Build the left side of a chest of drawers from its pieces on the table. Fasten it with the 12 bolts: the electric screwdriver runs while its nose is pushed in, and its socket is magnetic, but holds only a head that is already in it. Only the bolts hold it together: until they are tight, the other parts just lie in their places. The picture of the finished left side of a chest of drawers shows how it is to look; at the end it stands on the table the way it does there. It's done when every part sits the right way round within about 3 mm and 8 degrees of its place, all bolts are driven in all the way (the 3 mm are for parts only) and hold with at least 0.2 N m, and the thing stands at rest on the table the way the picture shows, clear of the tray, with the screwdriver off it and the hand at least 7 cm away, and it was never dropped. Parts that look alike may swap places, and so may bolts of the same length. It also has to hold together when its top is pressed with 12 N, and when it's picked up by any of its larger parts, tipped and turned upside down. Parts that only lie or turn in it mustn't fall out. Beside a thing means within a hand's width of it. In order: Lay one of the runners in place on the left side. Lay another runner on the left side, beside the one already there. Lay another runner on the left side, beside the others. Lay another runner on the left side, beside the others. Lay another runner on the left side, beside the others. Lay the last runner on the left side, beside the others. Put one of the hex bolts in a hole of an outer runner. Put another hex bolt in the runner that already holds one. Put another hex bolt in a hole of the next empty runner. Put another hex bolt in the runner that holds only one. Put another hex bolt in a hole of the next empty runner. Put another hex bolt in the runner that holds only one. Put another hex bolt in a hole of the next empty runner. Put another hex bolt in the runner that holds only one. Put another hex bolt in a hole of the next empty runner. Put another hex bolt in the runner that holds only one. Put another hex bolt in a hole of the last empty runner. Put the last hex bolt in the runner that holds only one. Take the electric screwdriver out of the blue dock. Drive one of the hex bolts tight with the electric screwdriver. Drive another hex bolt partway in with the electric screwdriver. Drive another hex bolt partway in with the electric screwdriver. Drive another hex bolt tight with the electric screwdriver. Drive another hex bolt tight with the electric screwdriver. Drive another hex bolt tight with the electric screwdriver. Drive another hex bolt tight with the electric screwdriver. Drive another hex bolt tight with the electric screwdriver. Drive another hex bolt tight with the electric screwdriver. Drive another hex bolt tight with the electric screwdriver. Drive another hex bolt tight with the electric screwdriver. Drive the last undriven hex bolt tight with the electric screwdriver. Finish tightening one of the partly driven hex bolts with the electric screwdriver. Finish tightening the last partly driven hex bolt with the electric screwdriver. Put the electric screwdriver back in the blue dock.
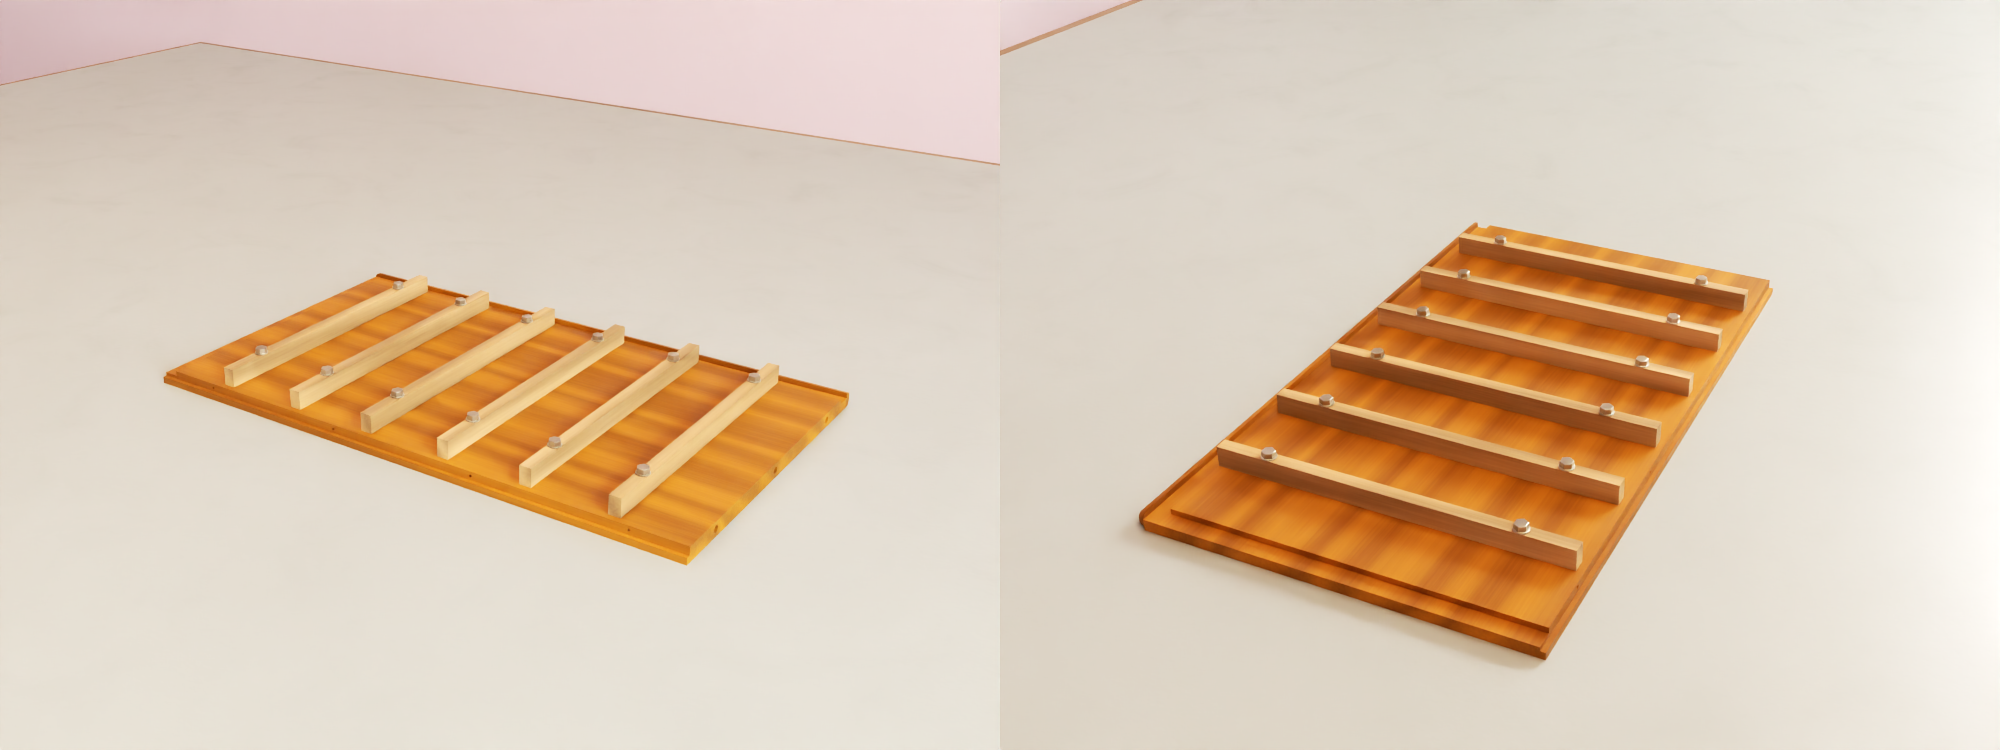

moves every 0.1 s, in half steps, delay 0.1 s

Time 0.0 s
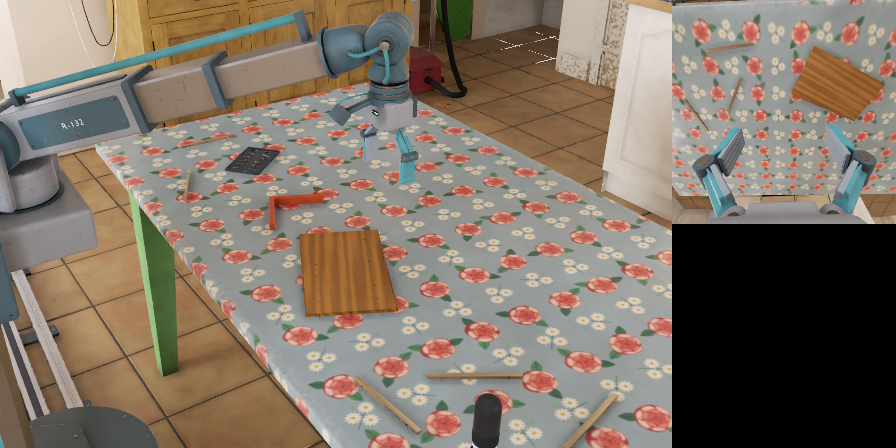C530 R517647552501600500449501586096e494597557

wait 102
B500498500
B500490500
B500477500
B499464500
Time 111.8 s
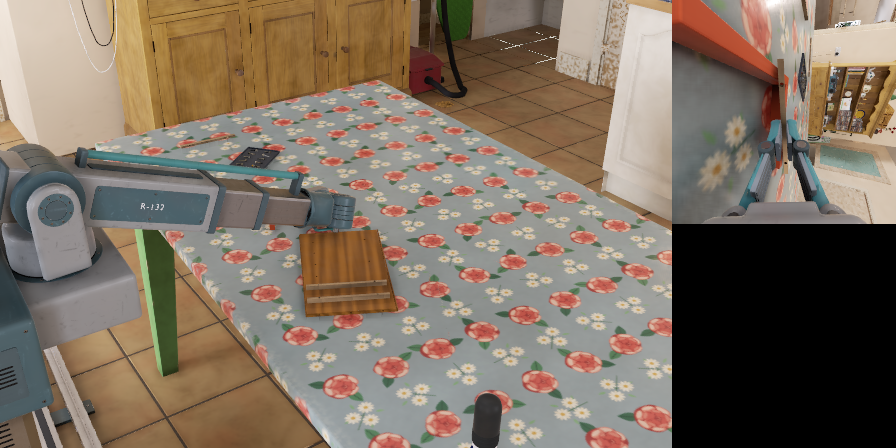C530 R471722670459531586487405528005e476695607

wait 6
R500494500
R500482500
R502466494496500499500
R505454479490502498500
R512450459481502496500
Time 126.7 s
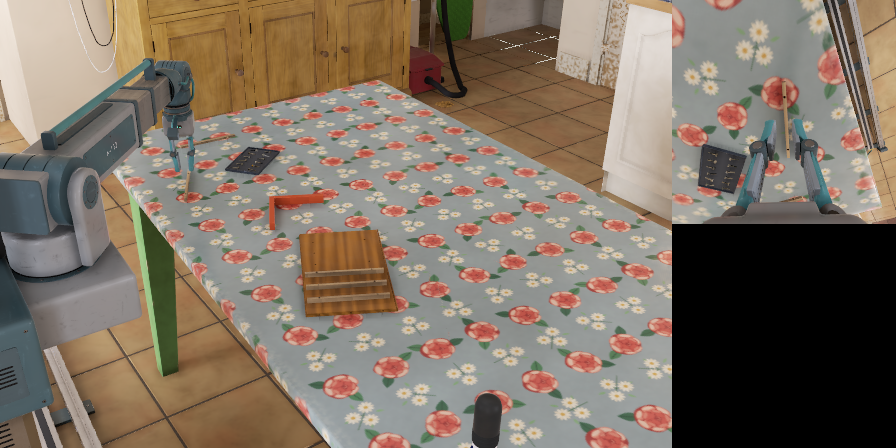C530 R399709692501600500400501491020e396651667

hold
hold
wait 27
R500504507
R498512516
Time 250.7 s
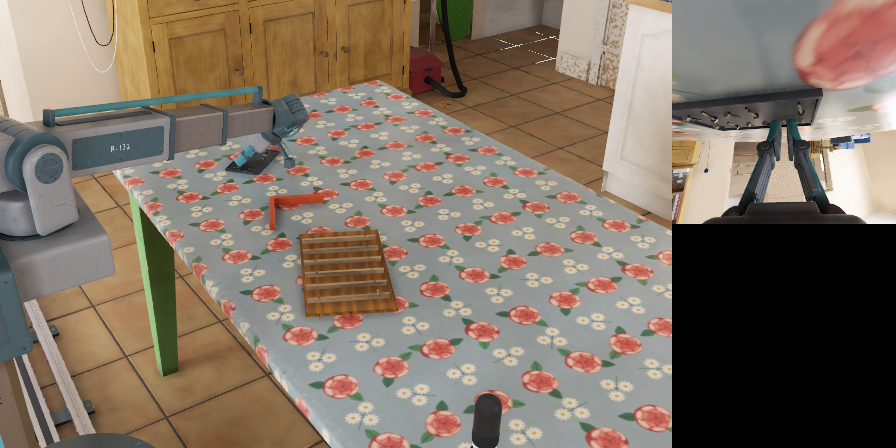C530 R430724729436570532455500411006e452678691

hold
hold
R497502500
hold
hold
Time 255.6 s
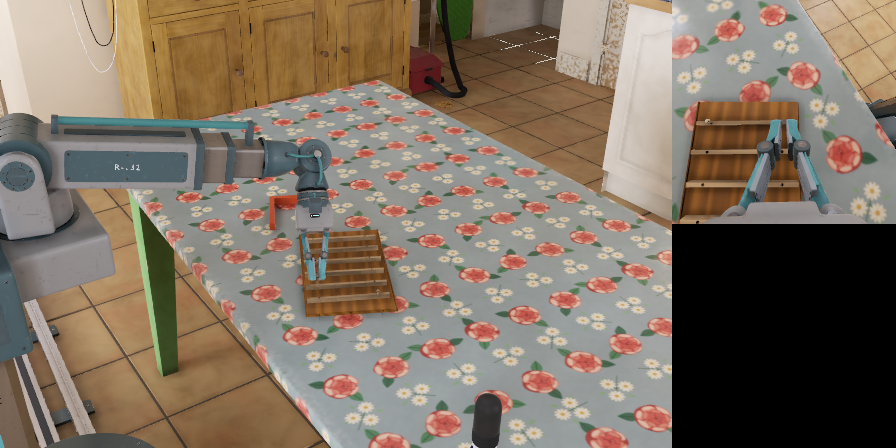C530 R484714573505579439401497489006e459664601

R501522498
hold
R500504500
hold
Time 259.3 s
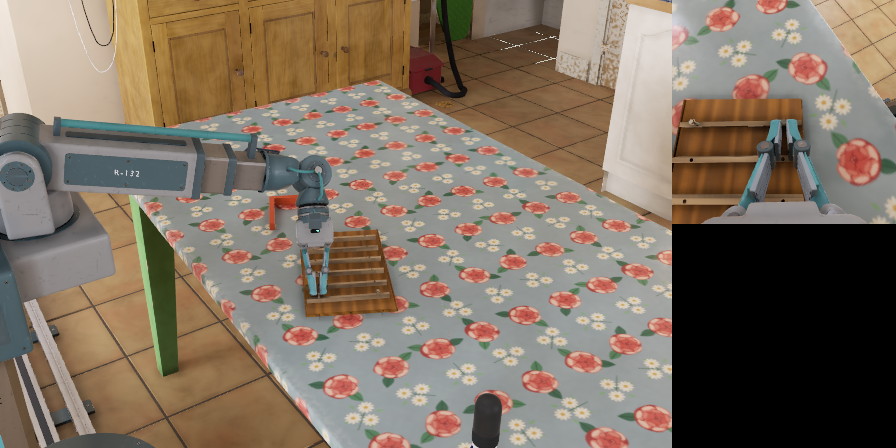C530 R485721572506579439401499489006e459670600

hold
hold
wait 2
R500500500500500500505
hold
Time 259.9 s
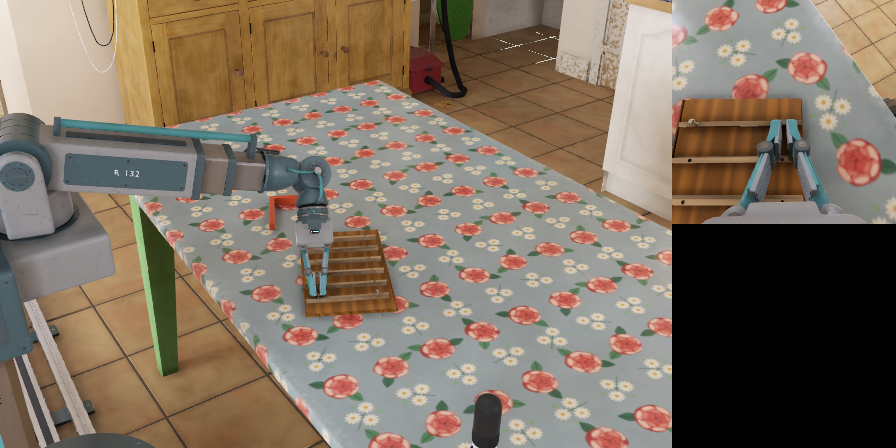C530 R484722572506579439401499489006e458671600

hold
hold
hold
hold
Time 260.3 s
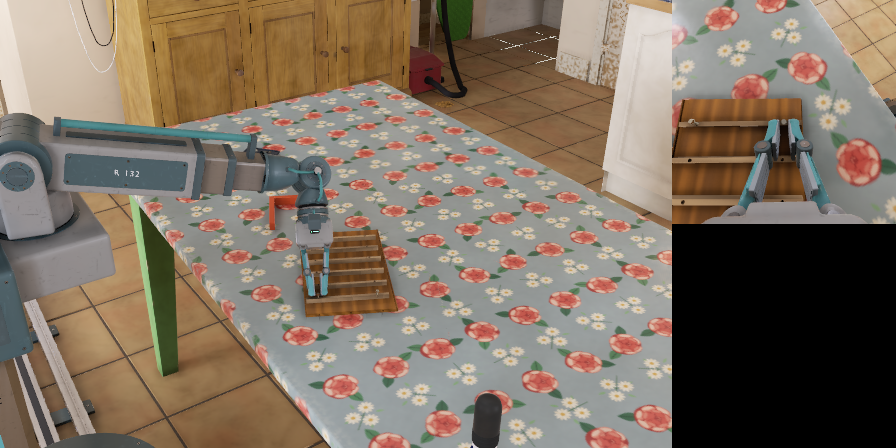C530 R484722572506579439401499489011e458671600

hold
hold
hold
hold
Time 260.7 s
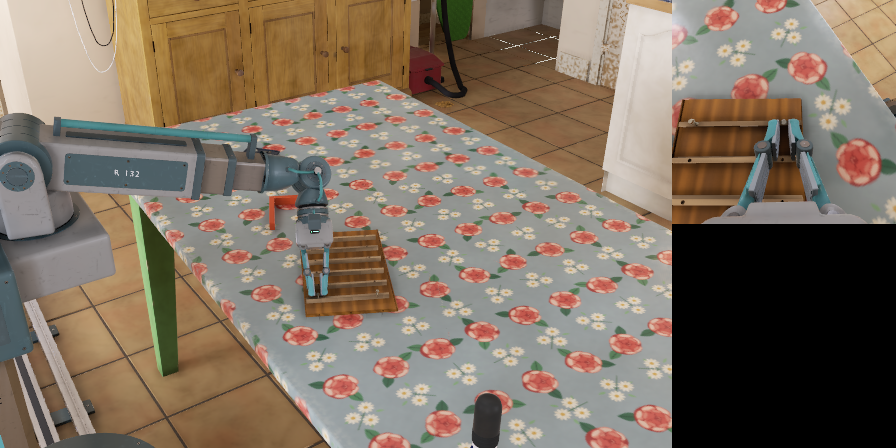C530 R484722572506579439401499489011e458671600

hold
hold
hold
hold
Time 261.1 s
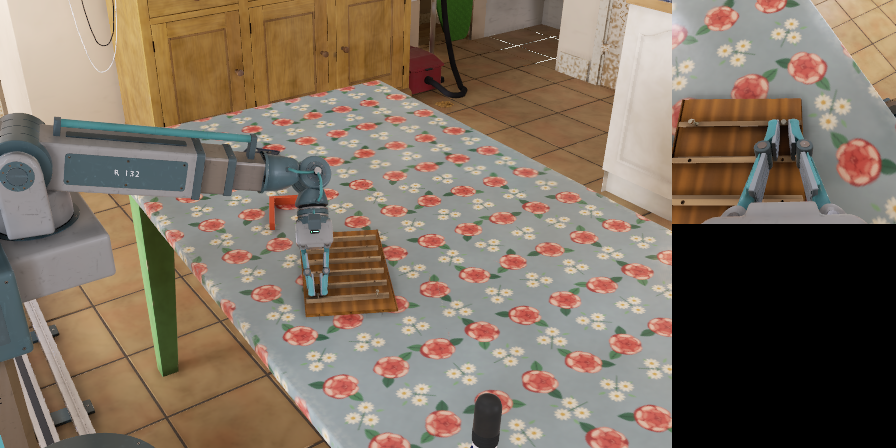C530 R484722572506579439401499489011e458671600

hold
hold
hold
hold
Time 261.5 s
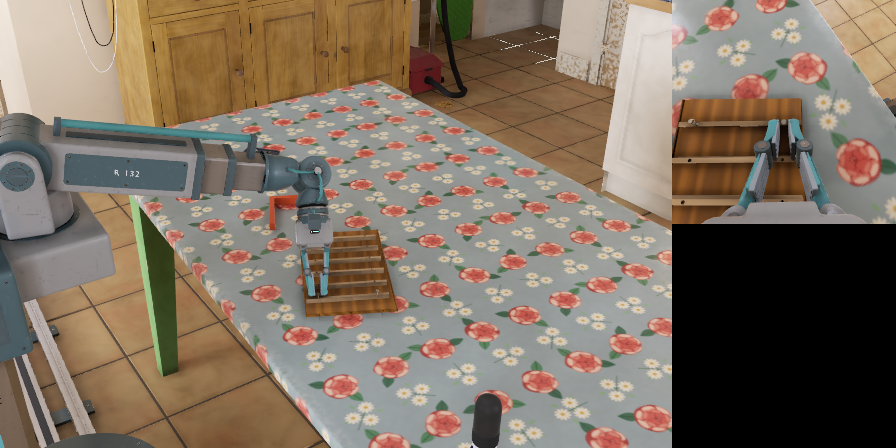C530 R484722572506579439401499489011e458671600

hold
hold
hold
hold
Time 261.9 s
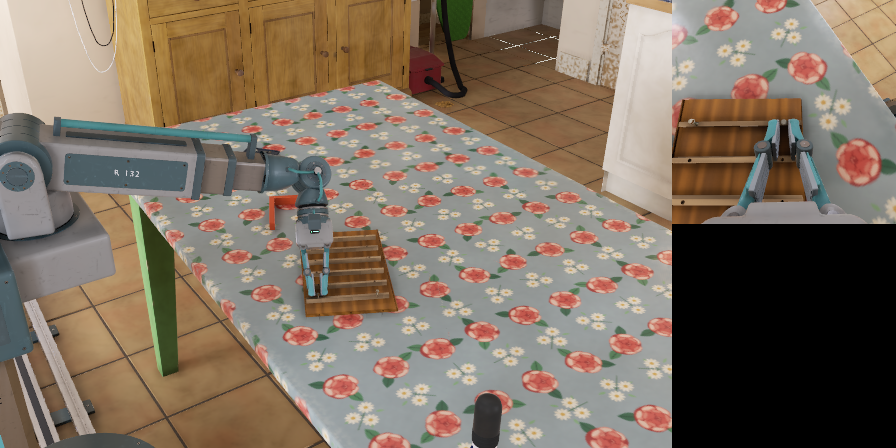C530 R484722572506579439401499489011e458671600

hold
hold
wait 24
R500498500
R500484500
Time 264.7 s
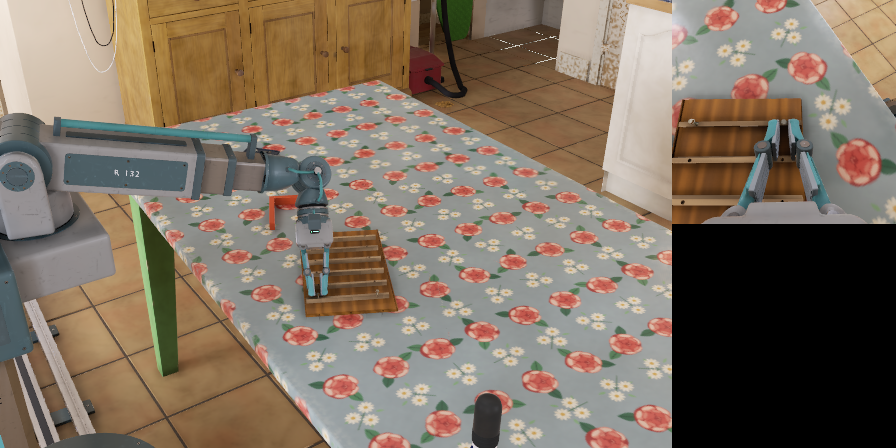C530 R484722572506579439401499489011e458671600

R498470503
R495454518502498504500
R490448539505496511500
R484454567510490517500
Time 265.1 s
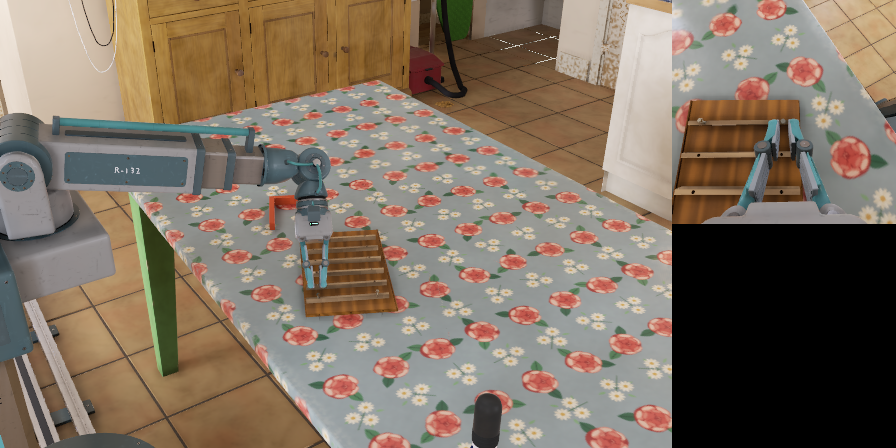C530 R484716574505579439401498489011e458667601

R476464593514488525500
R472474612516486529500
R470482623518484530500
R469490627520482531500
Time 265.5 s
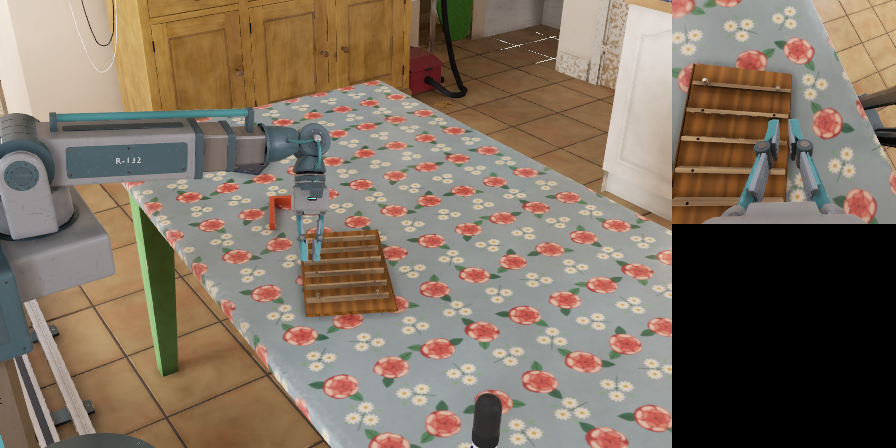C530 R480710589498584446403486482011e458660609

R469496627521482532500
R468498629523482531500
R466500628524482532500
R465502627525482530500
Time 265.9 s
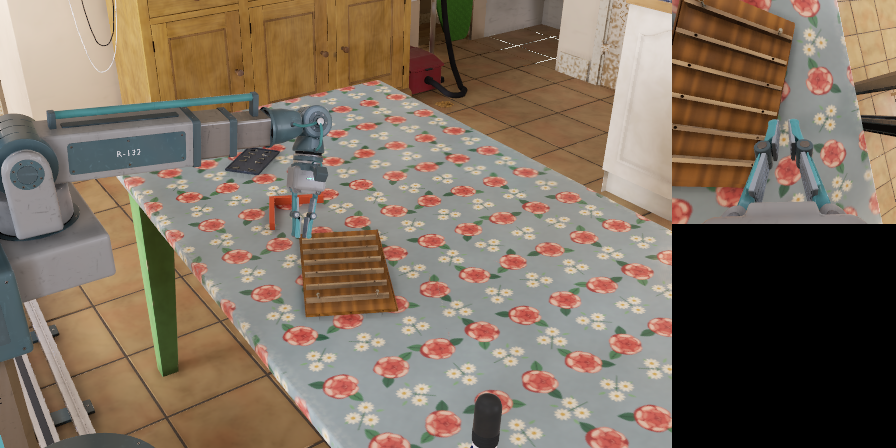C530 R475709610488589455409473469011e460656623

R465502627525482530500
R468500629525482527500
R469498630526482528500
R469498627528482527500
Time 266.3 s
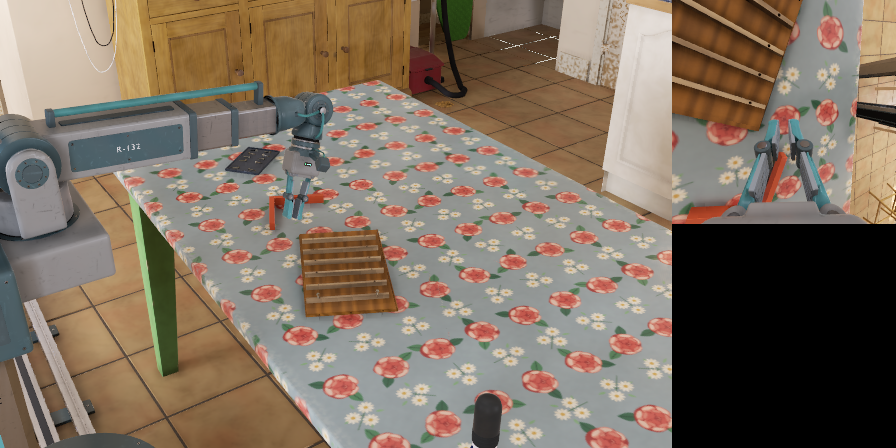C530 R469709632478591466418464455011e461655636

R469500627528482527500
R466500628528482527500
R468500629529482525500
R469502627530482524500
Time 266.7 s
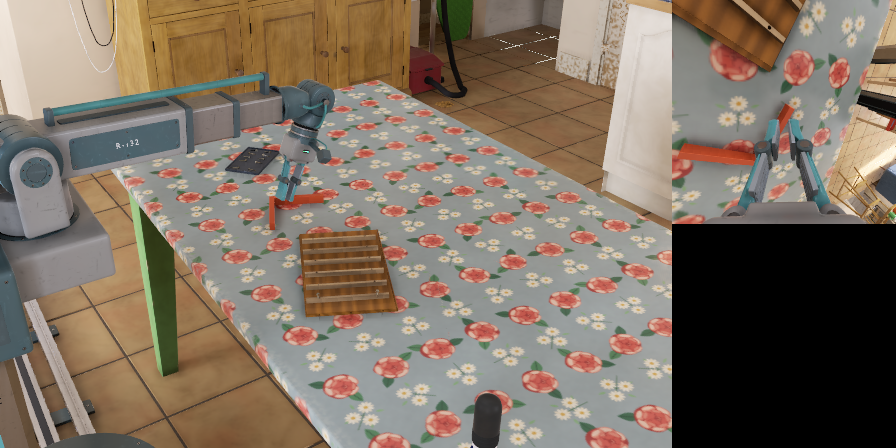C530 R464709653467591476430460441011e463655650

R469504627530482524500
R471506629530482524500
R472504630531482522500
R472502630532482520500
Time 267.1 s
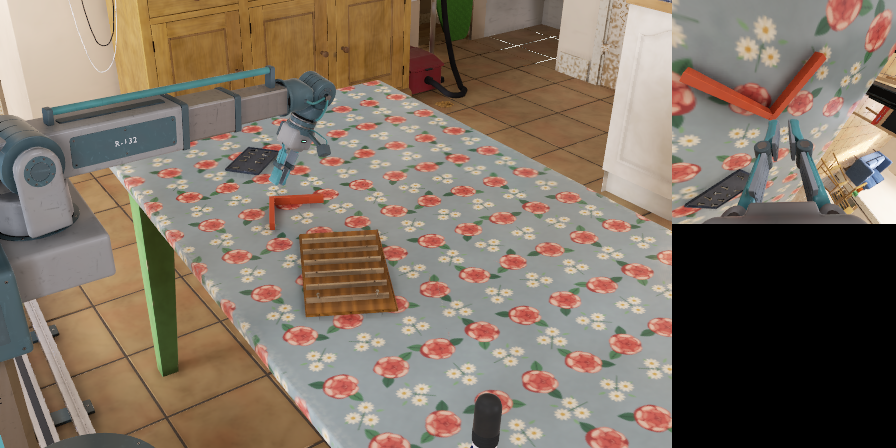C530 R459709674457589487442462428011e464656663

R472500630534484521500
R471500629534484521500
R471504629532484520500
R470506626533484519500
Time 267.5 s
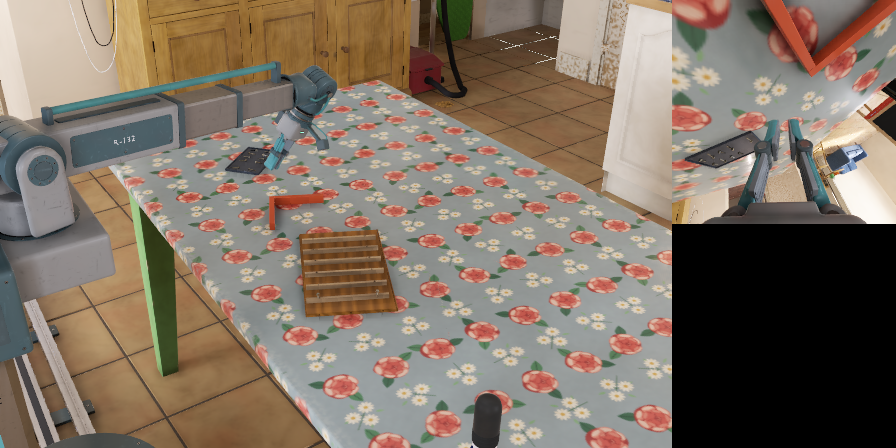C530 R454709696448585498454470416011e466658677

R471508624535486517500
R471510617533486516500
R474512609531488515500
R477514602528488512500
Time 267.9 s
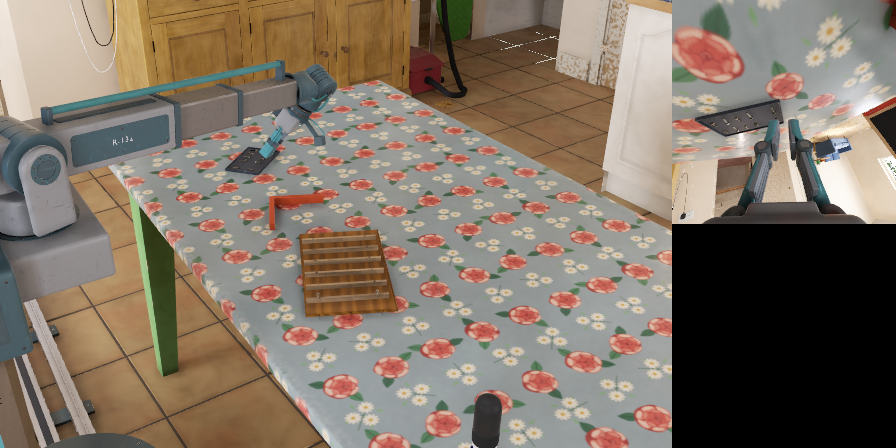C530 R449711716440579508465483408011e467662691

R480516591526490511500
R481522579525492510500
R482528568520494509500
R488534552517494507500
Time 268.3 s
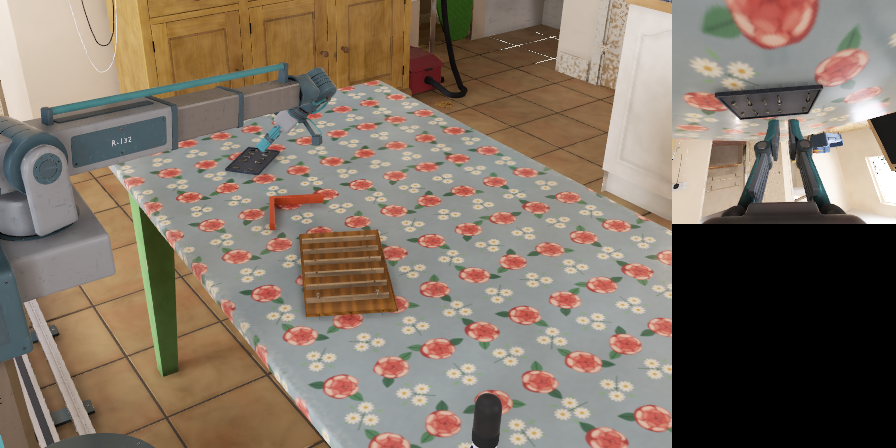C530 R445714731434573516471494404011e468667702

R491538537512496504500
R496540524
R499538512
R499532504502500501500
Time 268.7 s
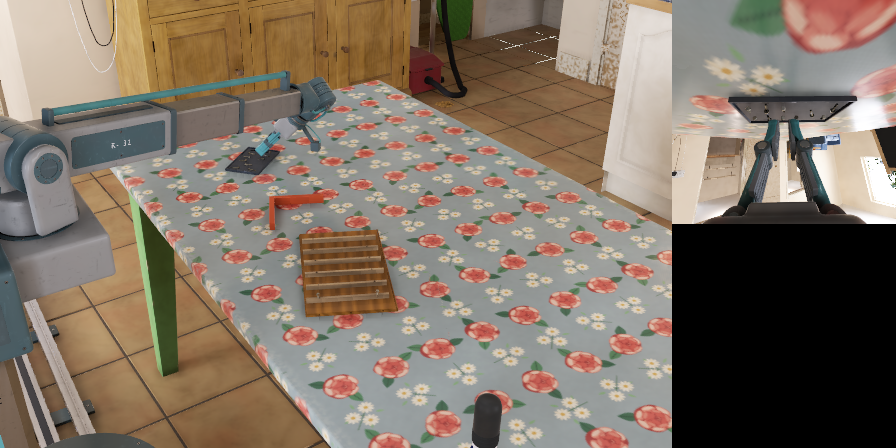C530 R444720737432571519473500404011e468674707

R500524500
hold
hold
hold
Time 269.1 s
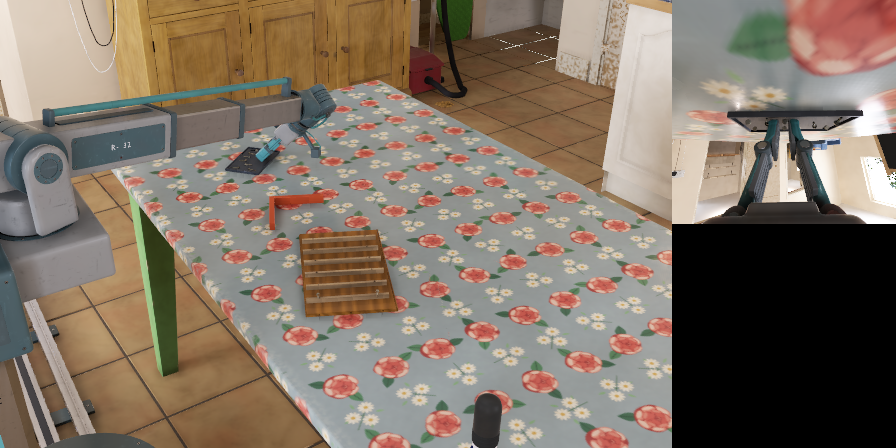C530 R444723737431570519473500404011e468678707

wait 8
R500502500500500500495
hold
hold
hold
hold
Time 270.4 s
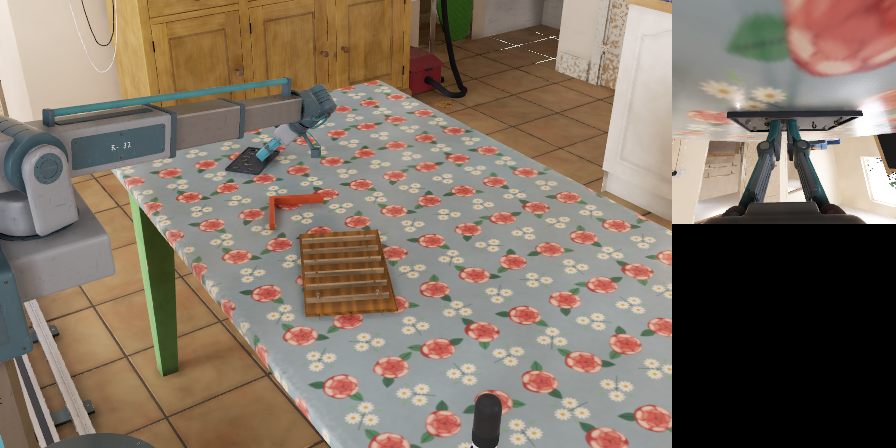C530 R444724737431570519473500404006e468678707

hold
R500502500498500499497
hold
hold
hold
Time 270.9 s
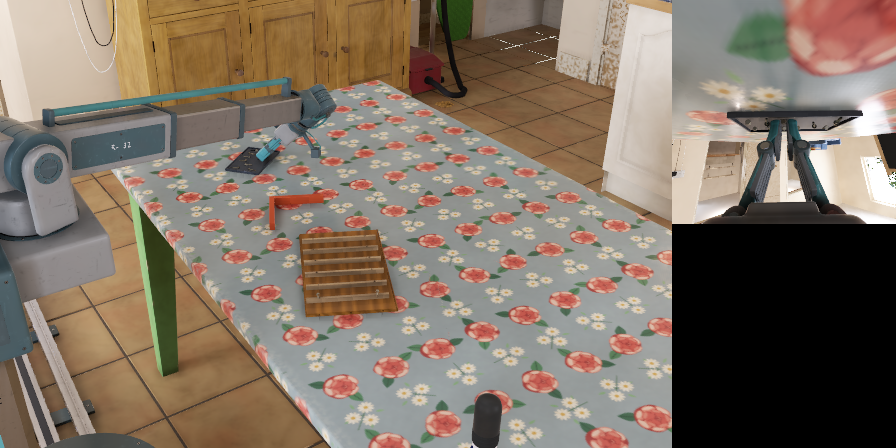C530 R444724737431570519473500404006e468678707

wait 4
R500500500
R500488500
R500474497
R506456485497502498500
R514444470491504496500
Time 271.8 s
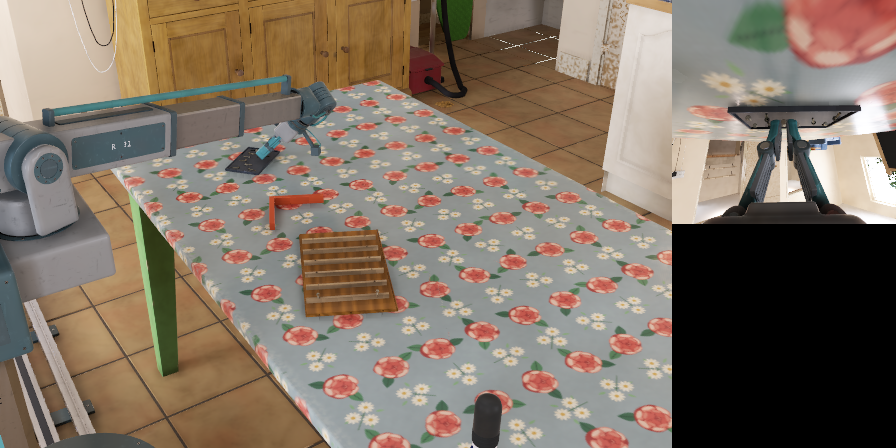C530 R444721737432570519473500404006e468677707

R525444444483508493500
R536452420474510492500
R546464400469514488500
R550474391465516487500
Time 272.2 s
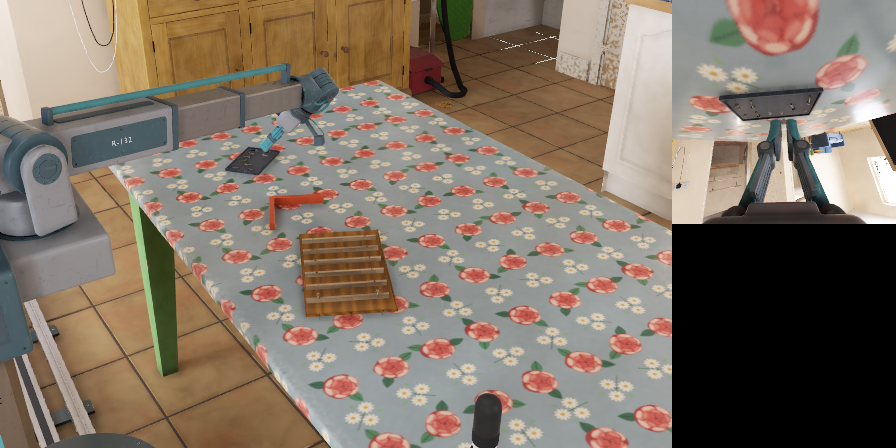C530 R448712727435575514469491405006e469667701

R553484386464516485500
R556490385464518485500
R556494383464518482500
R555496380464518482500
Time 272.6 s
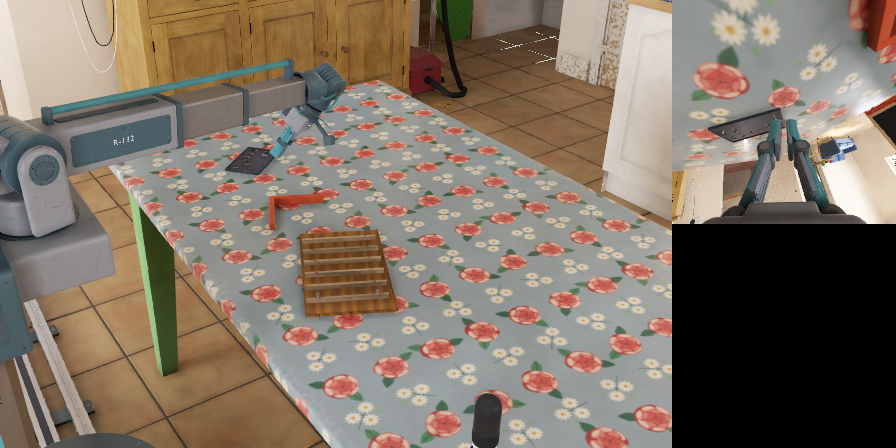C530 R457710708443582505458476413006e472661689

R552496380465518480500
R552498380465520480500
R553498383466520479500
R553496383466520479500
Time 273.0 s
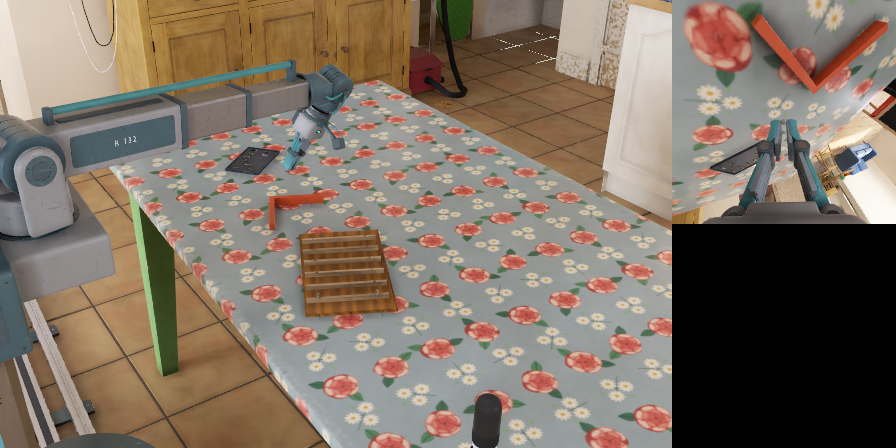C530 R466709688452588494445465424006e475657677

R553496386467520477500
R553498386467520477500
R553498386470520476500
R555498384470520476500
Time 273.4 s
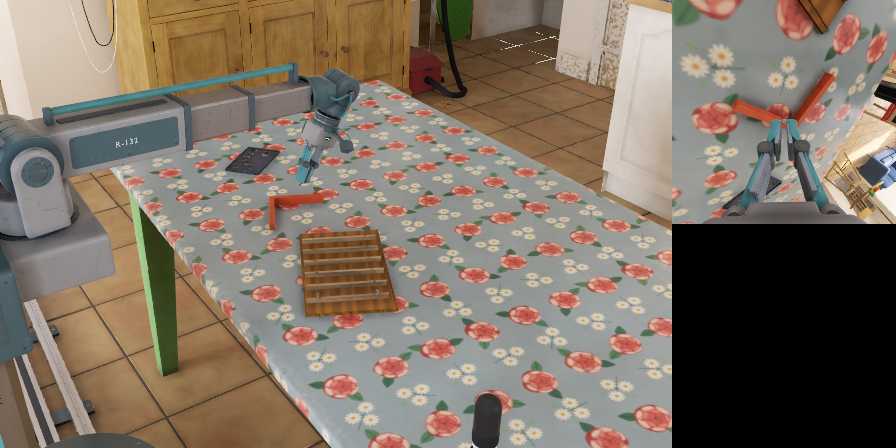C530 R475708669462591483432460438006e477655665

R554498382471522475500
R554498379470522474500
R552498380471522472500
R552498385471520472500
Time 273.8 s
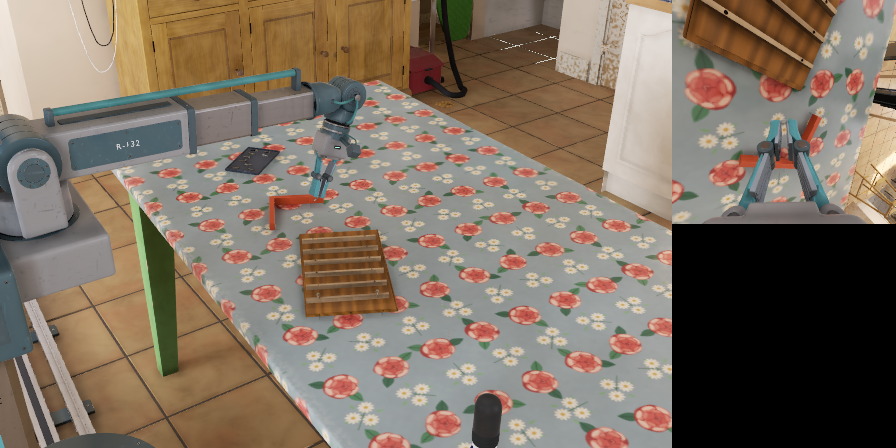C530 R484708649472592472420461454006e480654653

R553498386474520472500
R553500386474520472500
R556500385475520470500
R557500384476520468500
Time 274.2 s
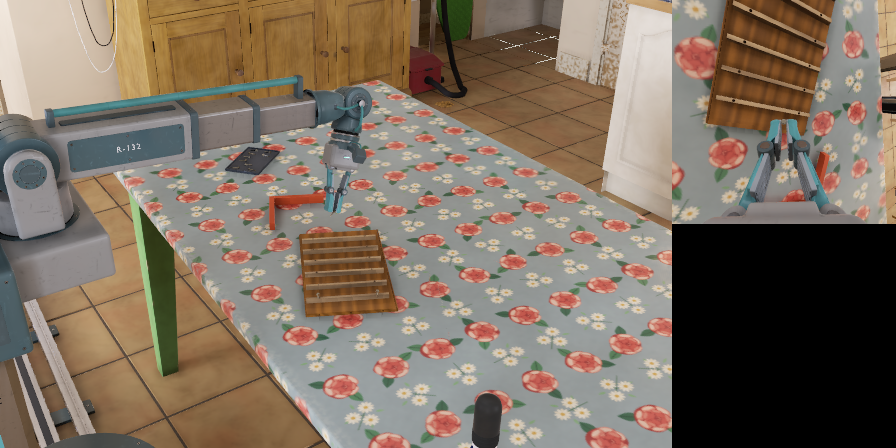C530 R493708630482590461410469470006e482654642

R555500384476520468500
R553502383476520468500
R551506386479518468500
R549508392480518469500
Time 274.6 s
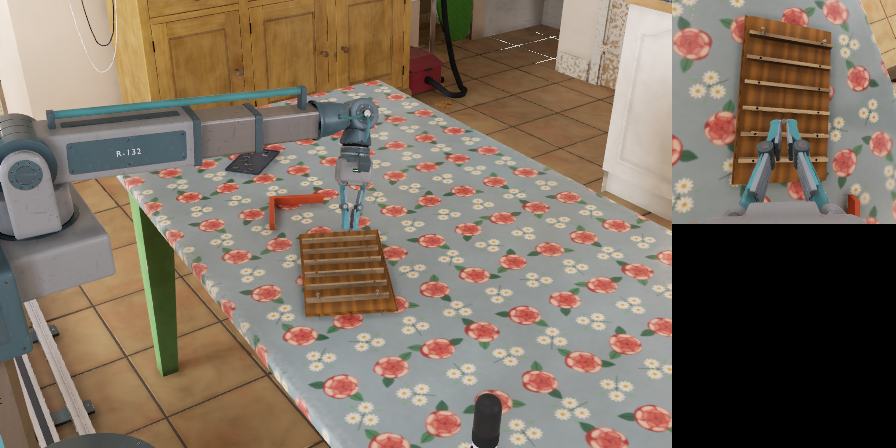C530 R502708610493586450403483485006e484656630

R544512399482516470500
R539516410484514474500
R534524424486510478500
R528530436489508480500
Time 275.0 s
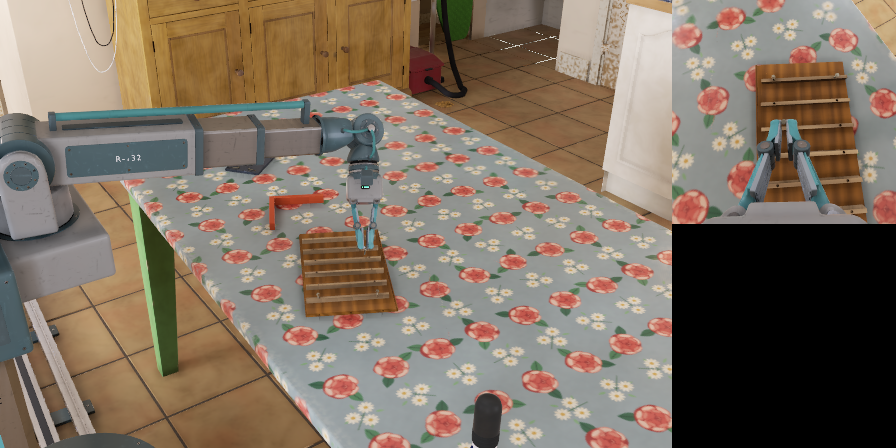C530 R509710594501582442400498495006e486660619

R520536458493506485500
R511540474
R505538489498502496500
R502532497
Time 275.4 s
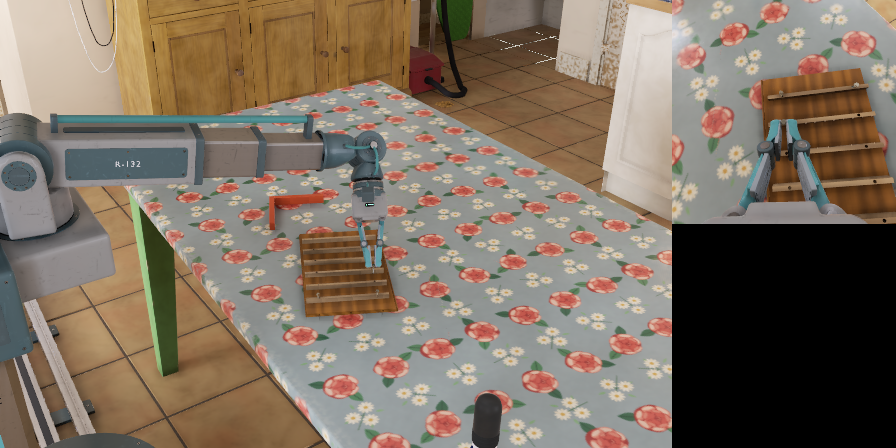C530 R512716587505579439400505498006e487666614

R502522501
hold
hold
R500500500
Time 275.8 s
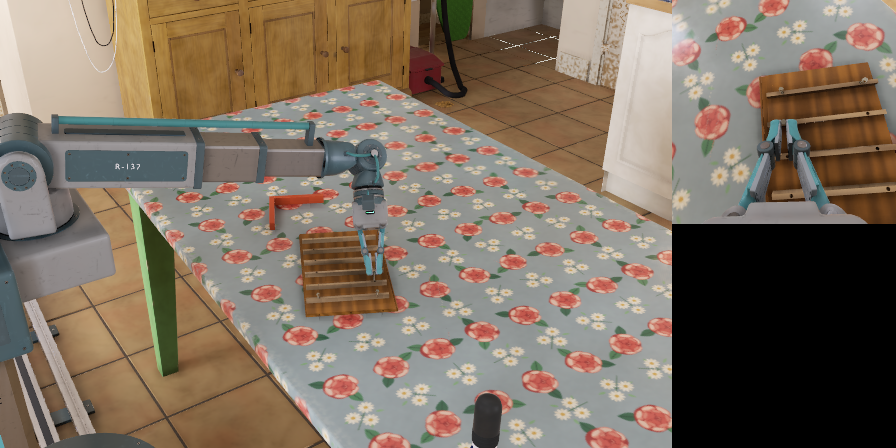C530 R513719587505579439400506499006e487670614

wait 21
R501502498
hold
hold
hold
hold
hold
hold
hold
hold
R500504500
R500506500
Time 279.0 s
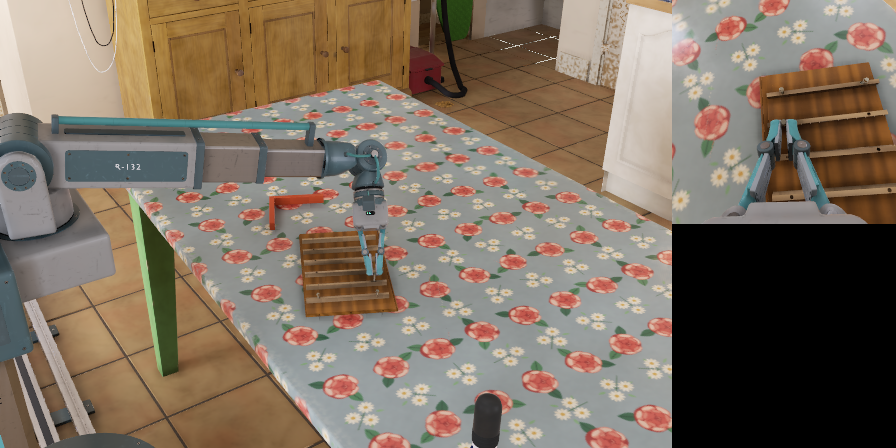C530 R513719586505579439400506499006e487670614

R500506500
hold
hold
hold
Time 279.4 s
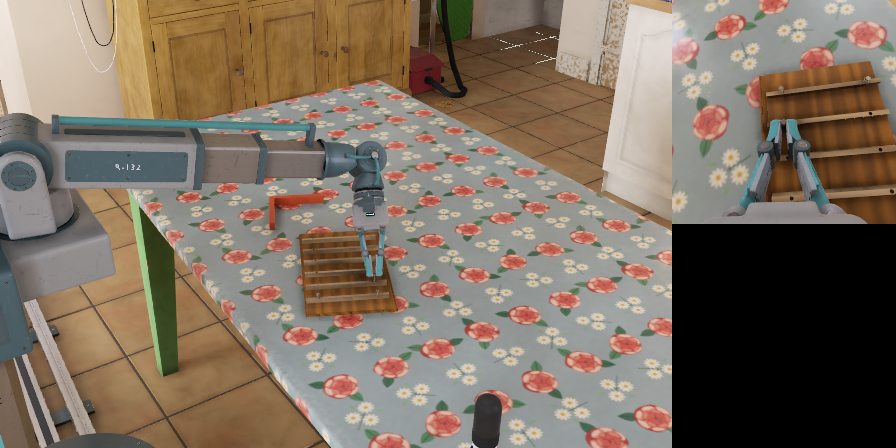C530 R513720586505579439400506499006e487670614

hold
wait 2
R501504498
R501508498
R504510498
